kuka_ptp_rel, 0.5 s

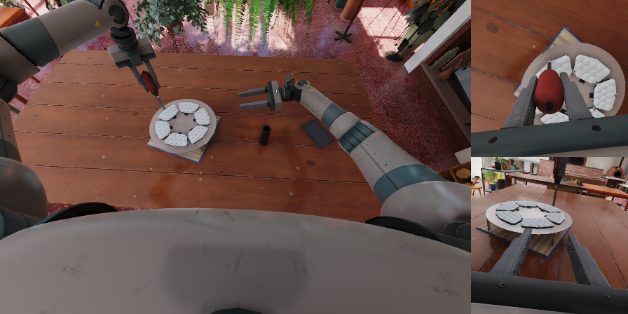R joints 50 21 -60 52 -42 69 -100, 679 -1 124, -9 98 -17, 100 9 0, 60. L joints 80 50 -82 88 -97 90 -113, 659 371 206, 1 0 -100, 49 -87 0, 36. Torso joints 760. Base. Camera 118 4 703, 43 2 -90, 5 -100 0

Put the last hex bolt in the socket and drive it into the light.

R: PTP_REL {A1 0.05, A2 -0.09, A3 0.00, A4 -0.22, A5 0.01, A6 0.10, A7 -0.04}
L: PTP_REL {A1 -0.43, A2 -0.12, A3 -0.06, A4 -0.20, A5 -0.05, A6 -0.41, A7 -0.08}
L: GRIP(0.2)
